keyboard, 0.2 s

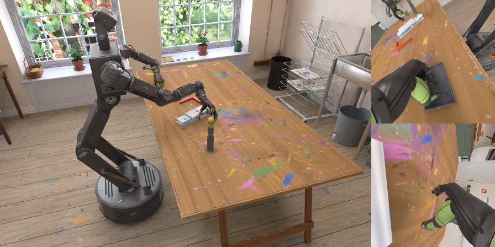R 109 916 1446, -24 77 -59, 97 15 -21, 86, tips 15 -4 124, 24 97 125, 7 98 125, -10 40 66, -21 39 59. L -276 981 2044, -12 99 -7, -49 0 87, 4, tips 17 -33 107, 18 -60 108, 6 -44 74, -10 -40 66, -21 -39 59. Base. Camera 980, -2 55 84, 100 3 0

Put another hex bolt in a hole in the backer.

L> d1 s2
